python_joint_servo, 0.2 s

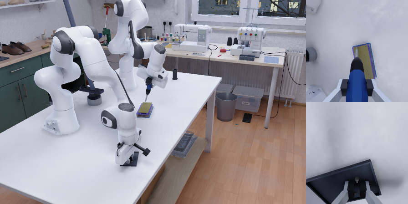R joints -20 32 3 130 -6 19 -193, 566 -500 776, 0 0 -100, 2 -100 0, 9. L joints 40 14 1 121 4 69 -51, 421 37 945, -36 21 -91, 93 5 -36, 28. Camera 1158 -1452 1587, -40 82 -42, 90 42 -2
right.servo_j([-0.347, 0.554, 0.059, 2.261, -0.102, 0.326, -3.365])
right.gripper.move(0.009)
left.servo_j([0.691, 0.243, 0.014, 2.107, 0.066, 1.212, -0.892])
left.gripper.move(0.028)

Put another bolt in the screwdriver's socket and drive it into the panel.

right.gripper.move(0.006)
left.servo_j([0.691, 0.243, 0.014, 2.105, 0.067, 1.216, -0.892])
left.gripper.move(0.000)
